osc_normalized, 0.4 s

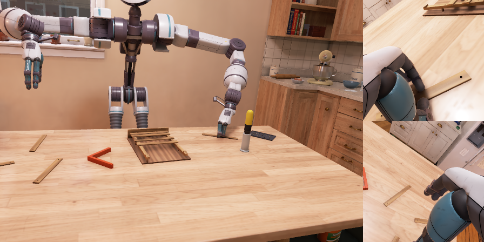R 598 -479 304, 0 0 -100, 100 0 0, 119, tips 21 -13 152, 30 130 154, 6 130 154. L 534 436 0, -6 -11 -99, -89 46 0, 6, tips 24 -37 133, 27 -74 136, 8 -54 87. Base. Camera 1924 -261 539, -91 30 -29, 29 95 8

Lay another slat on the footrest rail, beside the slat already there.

[0.000, 0.000, 0.000, 0.000, 0.000, 0.000, -1.00, 0.000, 0.000, 0.000, 0.000, 0.000, 0.000, 0.000, 0.000, 0.000, 0.001, -0.013, 0.037, 0.000, 0.000, 0.000, 1.00, 0.000, 0.000, 0.000, 0.000, 0.000, 0.000, 0.000, -0.001, -0.030, 0.000, 0.000, 0.000]
